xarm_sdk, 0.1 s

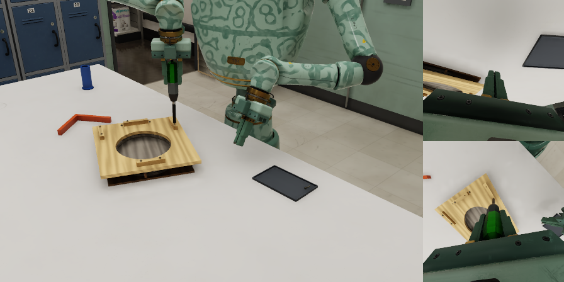R 346 -125 964, -1 0 -100, -40 92 0, 30. L 394 109 831, 45 -20 -87, 52 85 8, 2. Base. Camera 1433 482 1402, -81 -36 -46, -40 91 0
right.set_servo_cartesian([345.6, -125.1, 963.7, -179.9, -0.4, -156.6])
right.set_gripper_position(233)
left.set_servo_cartesian([394.2, 109.1, 830.8, 175.0, 28.8, 146.2])
left.set_gripper_position(13)
base.move(0.0, 0.0, 0.0)

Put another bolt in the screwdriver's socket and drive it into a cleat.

right.set_servo_cartesian([345.0, -125.5, 958.4, -180.0, -0.4, -156.6])
right.set_gripper_position(120)
left.set_servo_cartesian([390.7, 75.8, 838.6, 171.0, 37.5, 142.0])
left.set_gripper_position(0)
